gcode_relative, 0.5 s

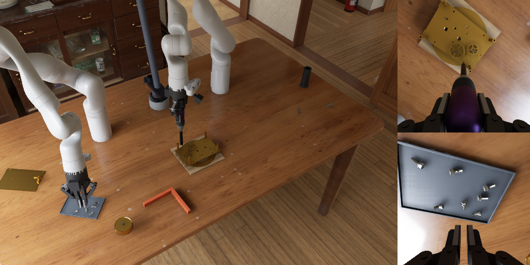R 425 -537 72, 25 -12 -96, 45 89 0, 7. L 348 -73 224, 0 0 -100, 59 -81 0, 33. Camera 1343 -610 1194, -61 39 -69, 53 85 0

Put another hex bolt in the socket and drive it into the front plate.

T1 G91 G1 X1.6 Y-0.8 Z-31.8 A0.0 B0.0 C0.0 S8.7
T2 G91 G1 X1.2 Y0.5 Z-12.6 A0.0 B0.0 C0.0 S0.0
